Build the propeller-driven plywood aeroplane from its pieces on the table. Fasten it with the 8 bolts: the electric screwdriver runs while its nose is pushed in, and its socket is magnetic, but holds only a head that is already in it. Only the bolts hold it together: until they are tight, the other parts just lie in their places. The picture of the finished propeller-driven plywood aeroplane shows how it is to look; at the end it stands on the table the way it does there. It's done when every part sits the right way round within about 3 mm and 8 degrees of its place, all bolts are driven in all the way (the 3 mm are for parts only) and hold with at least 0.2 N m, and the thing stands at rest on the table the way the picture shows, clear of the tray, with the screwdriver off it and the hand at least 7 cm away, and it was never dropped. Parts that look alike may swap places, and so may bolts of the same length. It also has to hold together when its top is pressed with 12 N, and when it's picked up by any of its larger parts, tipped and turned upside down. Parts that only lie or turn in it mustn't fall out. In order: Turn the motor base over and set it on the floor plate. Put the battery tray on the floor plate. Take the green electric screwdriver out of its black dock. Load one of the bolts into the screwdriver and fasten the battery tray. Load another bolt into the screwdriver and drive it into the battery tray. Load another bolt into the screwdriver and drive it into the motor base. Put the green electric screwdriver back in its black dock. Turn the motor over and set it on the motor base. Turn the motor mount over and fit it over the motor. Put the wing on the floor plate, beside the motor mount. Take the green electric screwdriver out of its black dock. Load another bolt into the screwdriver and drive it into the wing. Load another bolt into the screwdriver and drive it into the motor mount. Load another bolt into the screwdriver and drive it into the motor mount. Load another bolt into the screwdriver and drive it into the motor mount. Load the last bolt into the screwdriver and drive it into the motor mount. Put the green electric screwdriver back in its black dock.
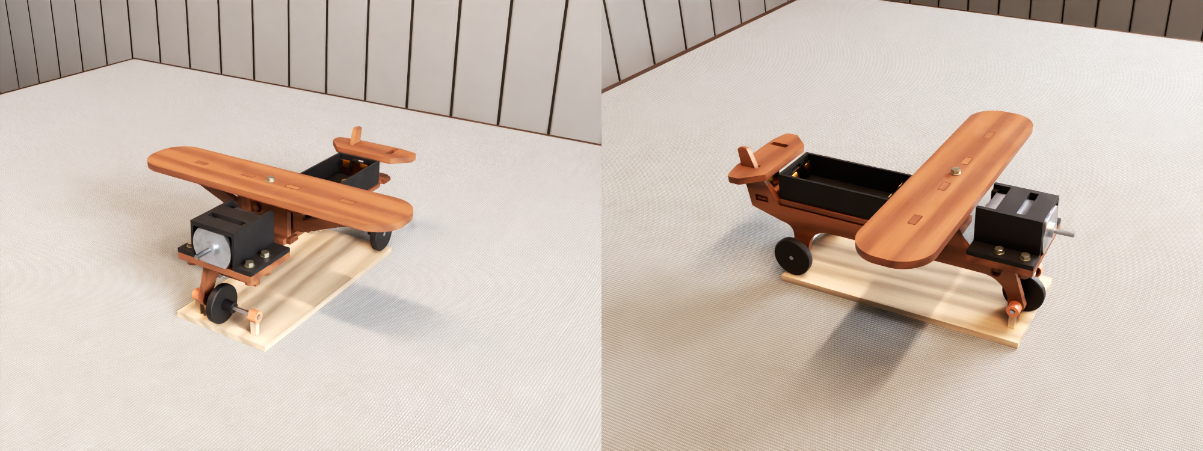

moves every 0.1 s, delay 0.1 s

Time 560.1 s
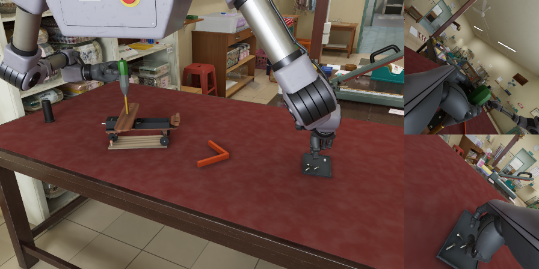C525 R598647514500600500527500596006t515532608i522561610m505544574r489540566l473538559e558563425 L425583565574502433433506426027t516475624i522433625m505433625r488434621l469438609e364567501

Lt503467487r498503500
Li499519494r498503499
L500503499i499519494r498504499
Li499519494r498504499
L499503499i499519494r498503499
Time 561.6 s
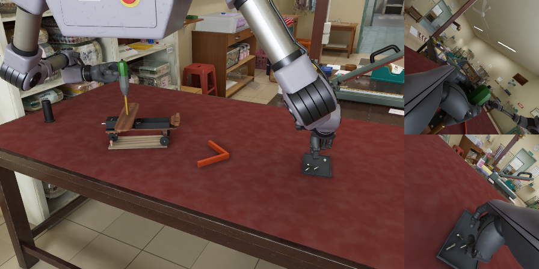C525 R598647514500600500527500596006t515532608i522561610m505544574r489540566l473538559e558563425 L425584565574502433433506426027t516475624i522432626m505433625r487433621l469438609e364567501

Li499520493r498503499
Li499520493r498504499
L499503499i499520493r498504499
L499504499i499520493r498503499
Lt501468488i499520494r498503499
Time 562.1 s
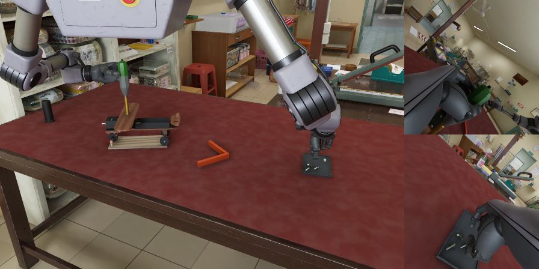C525 R598647514500600500527500596006t515532608i522561610m505544574r489540566l473538559e558563425 L425584565574502433433506426027t516475624i522432626m505433625r487433622l469438609e364567501

Li499520494r498503499
Li499520493r498503499
Li499520493r498503499
L500503499i499520493r498503499
Li499520493r498503499
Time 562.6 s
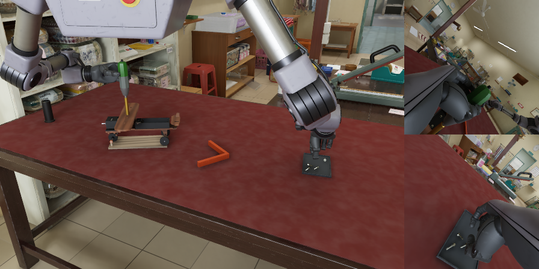C525 R598647514500600500527500596006t515532608i522561610m505544574r489540566l473538559e558563425 L425585565574502433433506426027t516475624i522432626m505433625r487433621l469438609e364567501

Li499520493r498503500
L500504499i499520493r498503500
Li499520493r498503499
Li499520493r498504499
Li499520493r498504499
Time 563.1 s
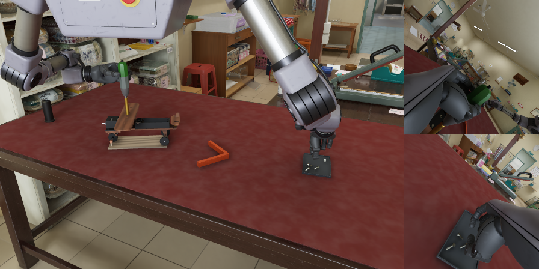C525 R598647514500600500527500596006t515532608i522561610m505544574r489540566l473538559e558563425 L425585565574502433433506426027t516475624i522432626m505433625r487433622l469438609e365567502

Li499520493r498503499
L499503499t501466487i499518494r498502500
Li500517495m500508498r498501500
Li499518494m500509497r498502500
L500504500i499519494m500510496r498503499
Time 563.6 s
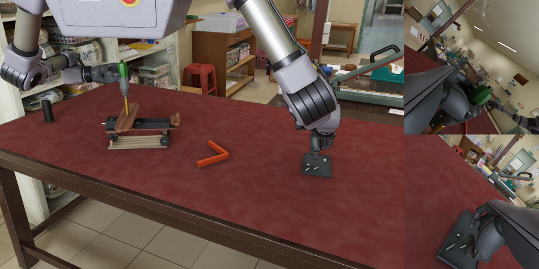C525 R598647514500600500527500596006t515532608i522561610m505544574r489540566l473538559e558563425 L425585565574501433433506426027t516475624i522433625m505433625r488434622l469438609e365567501

Lt501467488i499519494r498504499
L500503499i499519494r498504499
Li499519494r498503499
Li499520493r498503499
Li499519494r498503499
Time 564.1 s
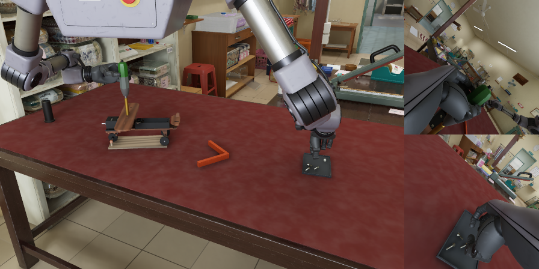C525 R598647514500600500527500596006t515532608i522561610m505544574r489540566l473538559e558563425 L425585565574501433433506426027t516475624i522432626m505433625r488434622l469438609e365567502

Li499519494r498503499
Li499519494r498503499
Li499520494r498503499
Li499520494r498503499
Li499520494r498503499
Li499520493r498503499
Li499520493r498503500
L499502499i499520493r498503500
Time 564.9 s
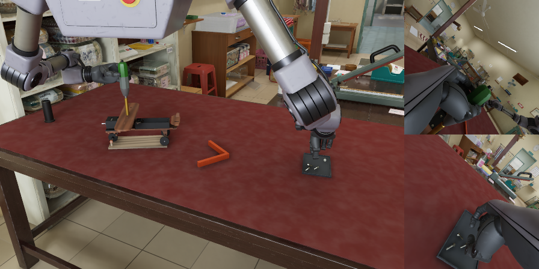C525 R598647514500600500527500596006t515532608i522561610m505544574r489540566l473538559e558563425 L425585565574501433433506426027t516475624i522432626m505433625r487433622l469438609e365567502

L499499499i499520493r498503499
L499497499i499520494r499504499
L499496499i499519494r498504499
L499495500i499519493r498503499
L500494500i499519493r498504499
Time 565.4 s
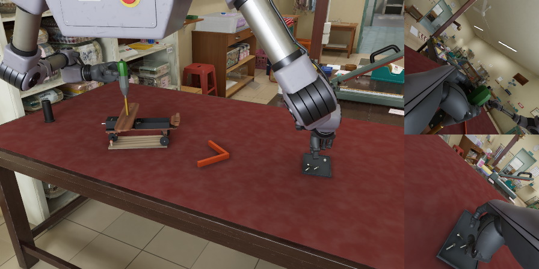C525 R598647513500600500527500596006t515532608i522561610m505544574r489540566l473538559e558563425 L425584565574502433433505426027t514475624i522433626m505433625r487433622l469438609e363566501

L501492501i499519494r498504499
L501491501i499518494r498503499
L500492500i499518494r498505499
L499491499t505467487i499518494r498505499
L500492500i499518494r498505499
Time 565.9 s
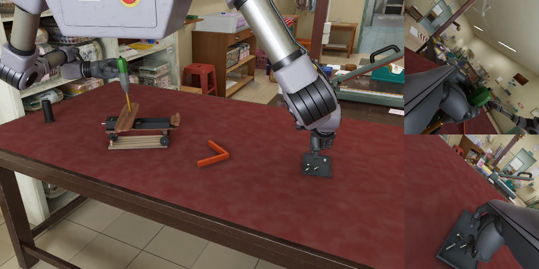C525 R598647513500600500527500596006t515532608i522561610m505544574r489540566l473538559e558563425 L425580565574502433433506426027t512475624i522434625m505433625r487432622l469438609e362565500

L500494501t506467487i499518494r498505499
L500496501i499518494r498505499
Li499518494r498505499
Lt506467488i499518494r498505499
Li499518494r498505499
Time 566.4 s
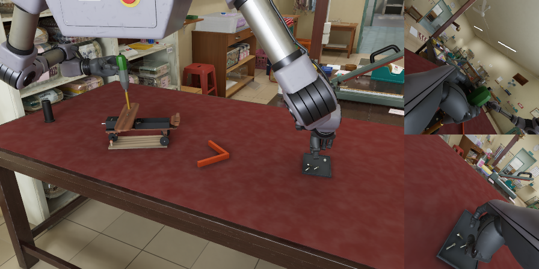C525 R598647513500600500527500596006t515532608i522561610m505544574r489540566l473538559e558563425 L425578565574502433433506426027t514475624i522433625m505433625r487432622l469438609e361565500

Li499518494r498505499
Li499518494r498504499
Li499518494r498504499
Li499518494r498504499
Li499518494r498504499
Lt506467487i499518494r498504499
Li499518494r498504499
Li499518494r498504499
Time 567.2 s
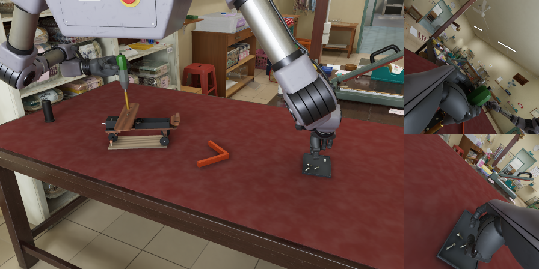C525 R598647513500600500527500596006t515532608i522561610m505544574r489540566l473538559e558563425 L425578565574502433433506426027t515475624i522433625m505433625r487433622l469438609e361565500

Li499518494r498504499
Lt505467488i499519494r498504499
Li499519494r498504499
Li499519494r498504499
Li499519494r498504499
Li499519494r498504499
Li499519494r498504499
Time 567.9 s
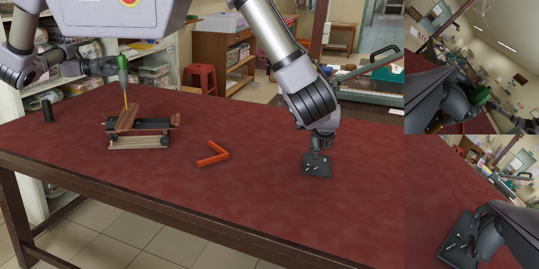C525 R598647513500600500527500596006t515532608i522561610m505544574r489540566l473538559e558563425 L425578565574502433433506426027t515475624i522433626m505433625r487433622l469438609e361565500

Li499519494r498504499
Li499519494r498504499
Li499519494r498504499
Li499519494r498504499
Li499519494r498504499
Li499519494r498504499
Li499519494r498504499
Li499519494r498504499
Li499519494r498504499
Li499519494r498504499
Li499519494r498504499
Li499519494r498504499
Li499519494r498504499
Li499519494r498504499
Li499519494r498504499
Li499519494r498504499
Li499519494r498504499
Li499519494r498504499
Li499519494r498504499
Li499519494r498504499
Li499519494r498504499
Li499519494r498504499
Li499519494r498504499
Li499519494r498504499
Li499519494r498504499
Li499519494r498504499
Li499519494r498504499
Li499519494r498504499
Li499519494r498504499
Li499519494r498504499
Li499519494r498504499
Li499519494r498504499
Li499519494r498504499
Li499519494r498504499
Li499519494r498504499
Li499519494r498504499
Li499519494r498504499
Li499519494r498504499
Li499519494r498504499
Li499519494r498504499
Li499519494r498504499
Li499519494r498504499
Li499519494r498504499
Li499519494r498504499
Li499519494r498504499
Li499519494r498504499
Li499519494r498504499
Li499519494r498504499
Li499519494r498504499
Li499519494r498504499
Li499519494r498504499
Li499519494r498504499
Li499519494r498504499
Li499519494r498504499
Li499519494r498504499
Li499519494r498504499
Li499519494r498504499
Li499519494r498504499
Li499519494r498504499
Li499519494r498504499
Li499519494r498504499
Li499519494r498504499
Li499519494r498504499
Li499519494r498504499
Li499519494r498504499
Li499519494r498504499
Li499519494r498504499
R500505501 L504498500i499519494r498504499
R500514501 L510494500501500500500i499519494r498504499
R500520501500501500500 L523490501502500499500i499519494r498503499
R500521501 L536486501503500499500i499519494r498503499
R500518501 L547483501503500498500i499519494r498503499
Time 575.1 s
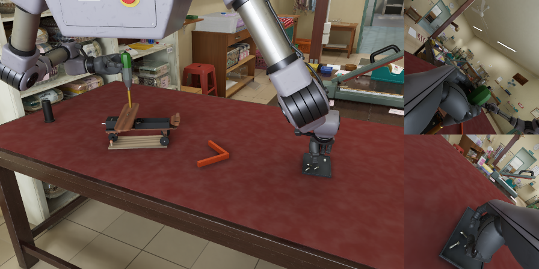C525 R597654514500600500528500596006t515532608i522561610m505544574r489540566l473538559e555566429 L433575565574503433433508426027t516475624i522433626m505433625r487433622l469438609e366568500

R501513500 L551483501504500498500i499519494r498503499
R500508500 L553482501504500498500i499520494r498503499
L555481502504499498500i499519494r498503499
L556482501504499498500i499520493r498503500
L557482500505500499500i499520493r498503500
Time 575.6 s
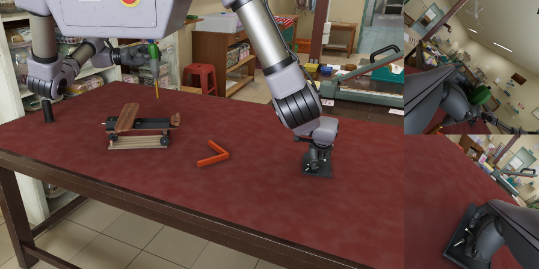C525 R598658514500600500528500596006t515532608i522561610m505544574r489540566l473538559e553568432 L457567566574504433433514427027t516475624i522433626m505433625r487433621l469438609e383574501

L556483500504500499500i499519493r498503499
L552482501504500498500t504467488i499519494r498504499
L542485502503499498500i499519494r498504499
L531489502503499499500i499519494r498503499
L517493501i499519494r498503499
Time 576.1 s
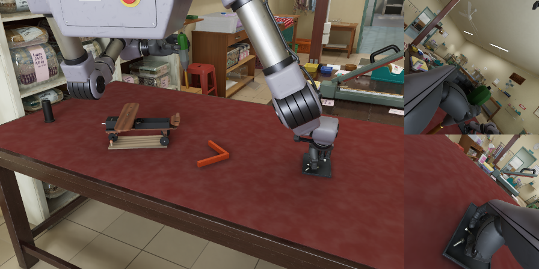C525 R598657514501600500528500596006t515532608i522561610m505544574r489540566l473538559e553568432 L484559566575507434434521428027t515475624i522433626m505433625r487433622l469438609e415576502

L507497501i499519494r498503499
Li499519494r498503499
Li499519494r498503499
Li499519494r498503499
Li499519494r498503500
Li499519494r498503500
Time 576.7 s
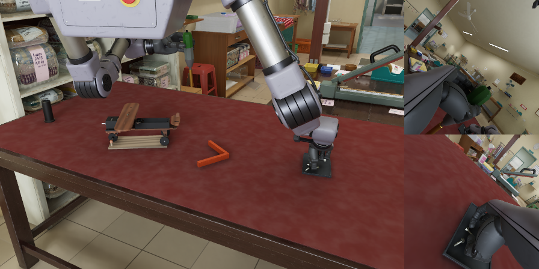C525 R598658514500600500528500596006t515532608i522561610m505544574r489540566l473538559e553568432 L486558566575507434434522428027t515475624i522433626m505433625r487433621l469438609e417576502

L500499500i499519494r498503499
Li499519494r498504499
Li499519494r498504499
R500501500 Li499519494r498503499
R500502500 Li499519494r498503499
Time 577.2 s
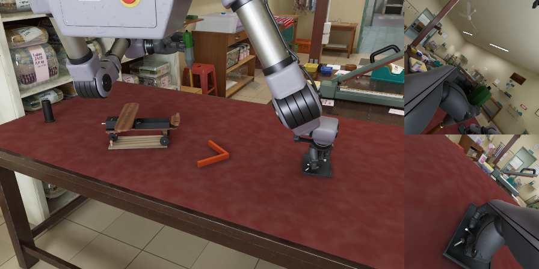C525 R598658514500600500528500596006t515532608i522561610m505544574r489540566l473538559e553568432 L486558566575508434434522428027t515475624i522433626m505433625r487433622l469438609e417576502

R500503501 Li499519494r498503499
R500503500 Li499519494r498503499
R500503500 Li499519494r498503499
Rt500500501 Li499519494r498503500
Rt500502501i500498501 Li499519494r498503500
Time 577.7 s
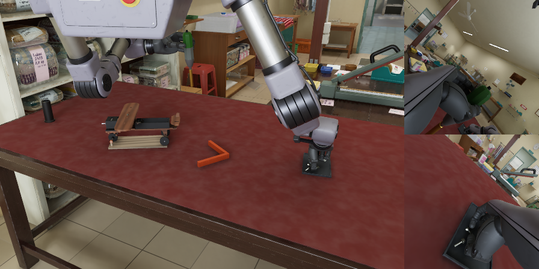C525 R598658514501600500528500596005t515532608i522560609m505544574r489540566l473538559e553568433 L486558566575507434434522428027t515475624i522433626m505433625r487433621l469438609e417576502

Rt500504501i500496501 Li499519494r498503499
Li499519494r498504499
Rt500503500i500496500 Li499519494r498504499
Rt500503500i500496500 Li499519494r498503499
Ri500496501 Li499519494r498503499
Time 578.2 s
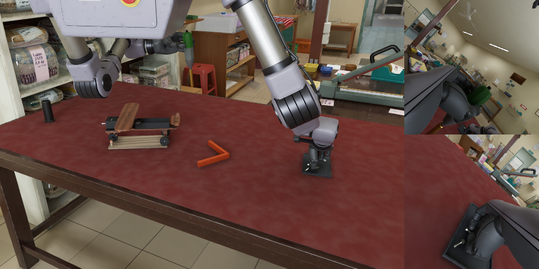C525 R598658514500600500528500596000t516537608i522555609m505544574r489540566l473538559e553568433 L486558566575507434434522428027t515475624i522433626m505433625r487433622l469438609e417576502

Rt500502501i500496501 Li499519494r498503499
Rt500499500i500501500 Li499519494r498503499
R499503498t501502499i500499499m500500499r500500499l500500499 Li499519494r498503500
Ri500498498m500500497r500500497l500500498 Li499519494r498503500
Rl500500497 Li499519494r498503499
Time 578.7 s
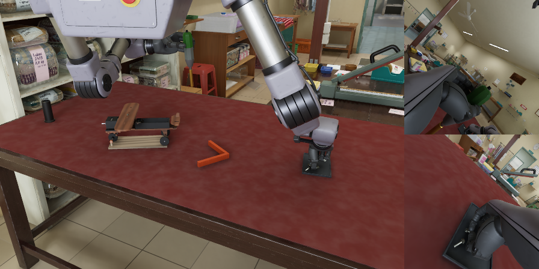C525 R598658514501600500528500596000t516538607i521552608m505544574r489540565l473538559e553568433 L486558566575507434434522428027t515475624i522433626m505433625r487433622l469438609e417576502

Rt501503499i500497499m500500497r500500497 Li499519494r498504499
Ri500496499m500500497r500500497l500500498 Li499519494r498504499
Rt501504499i500496498m500500497l500501498 Li499519494r498503499
Rt501505498i500495497m500500497r500501497l500500498 Li499519494r498503499
Rt501506498i500494497m500500497l500501498 Li499519494r498503499
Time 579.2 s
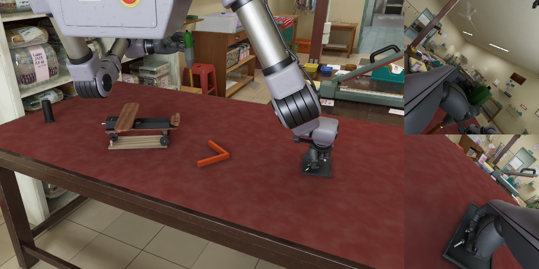C525 R598658514500600500528500596000t516539607i521552608m505544569r489540561l473538555e553568433 L486558566575507434434522428027t515475624i522433626m505433625r487433622l469438609e417576502

Rm500500497r500501498l500501498 Li499519494r498503499
Rm500500497r500501498l500501498 Lr498503499
R499501498t501501500i500497499m500501499 Lr498503500
R499498498m500500501r500500501l500500501 Lr498503500
R499495499m500500502 Lr498503499
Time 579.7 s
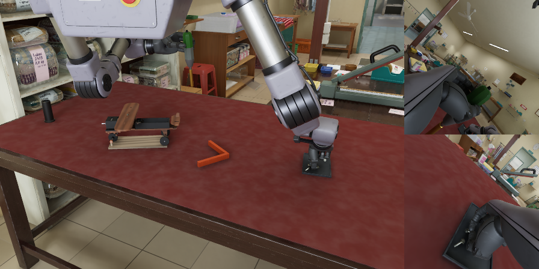C525 R598658514500600500528500596000t515540607i521552609m505544564r488542557l472539552e553568432 L486558566575507434434522428027t515475624i522433626m505433625r487433622l469438609e417576502

R500490500t501503499i500496498m500500502r500499502 Lr498504499
R501483500l500500501 Lt505467488r498504499
R500480499t501504499m500500501 L500499500r498503499
R500486499t501505498i500495497 Lr498503499
Ri500494496m500500499r500501499l500500499 Li499520493r498503499
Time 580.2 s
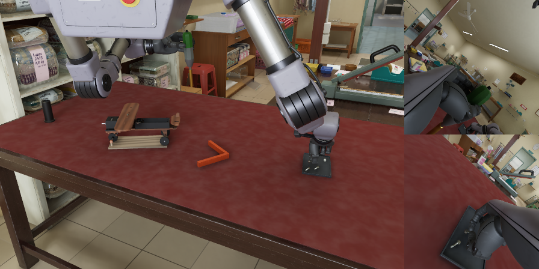C525 R598652513501600500528500596000t515539608i521551609m505544567r488541559l473539554e556566428 L486558566575507434434522428027t516475624i522433626m505433625r487434622l469438609e417576502

Rt501506498i499493496m500500498 Li499520493r498503500
Rt501507497i499493495m500500498r500501498l500500498 Li499520494r498503500
Rm500500498l500501498 Li499519494r498503499
Rt502503499i500496497 Lt504467488r498504499
Rt502503499m500500501r500499501l500500501 Li499520493r498504499
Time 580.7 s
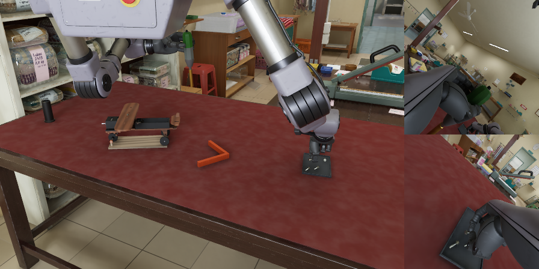C525 R597651513500600500528500596000t514540608i521551609m505544565r488542558l472539552e556565427 L486558566575507434434522428027t516475624i522433626m505433625r488434622l469438609e417576502

Rm500500502r500499502l500499502 Li499520493r498503499
Rm500500503l500499502 Li499520493r498503499
Rr500500502l500499502 Li499519494m500510497r498503499
Li499519494r498503499
Lr498503500
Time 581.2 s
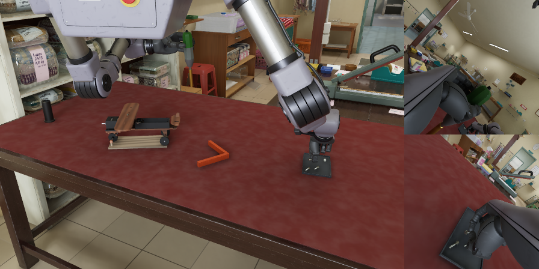C525 R597651513500600500528500596000t515540608i521551609m505544567r488541560l473539554e556565427 L486558566575507434434522428027t516475624i522433626m505433625r488434622l469438609e417576502

Li499519493r498503500
Li499520493r498503499
Li499519493m500510496r498504499
Li499519493r498504499
Li499519493r498503499
